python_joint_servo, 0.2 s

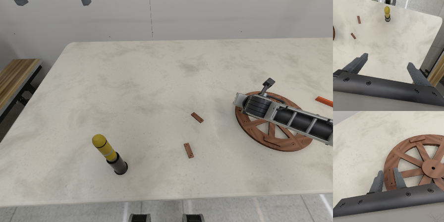R joints 41 52 -70 95 7 -61 88, 539 -342 57, 68 -31 -66, -42 -91 0, 29. L joints 126 40 -99 86 -63 106 -133, 444 209 456, 0 0 -100, 0 100 0, 110. Torso joints 443. Base. Head 0 53. Camera 114 0 548, 60 0 -80, 0 -100 0
right.servo_j([0.709, 0.911, -1.223, 1.654, 0.123, -1.065, 1.544])
right.gripper.move(0.029)
left.servo_j([2.203, 0.702, -1.734, 1.501, -1.098, 1.850, -2.316])
left.gripper.move(0.110)
torso.move(0.443)
base.move(0.000, 0.000, 0.000)
head.move(0.001, 0.925)

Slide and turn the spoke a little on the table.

right.servo_j([0.731, 0.944, -1.203, 1.719, 0.167, -1.109, 1.511])
head.move(0.000, 0.925)
